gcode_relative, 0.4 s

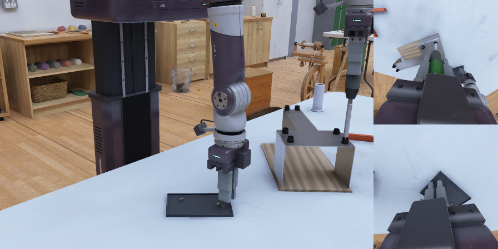R 450 -177 799, 0 0 -100, 14 -99 0, 9. L 580 108 1064, 3 1 -100, 24 -97 0, 32. Base. Camera 942 -804 1231, -67 67 -32, 71 71 1

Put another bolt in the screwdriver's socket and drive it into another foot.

T1 G91 G1 X0.0 Y0.0 Z0.0 A0.0 B0.0 C0.0 S9.7
T2 G91 G1 X0.2 Y-0.3 Z-3.0 A0.0 B0.0 C0.0 S22.2
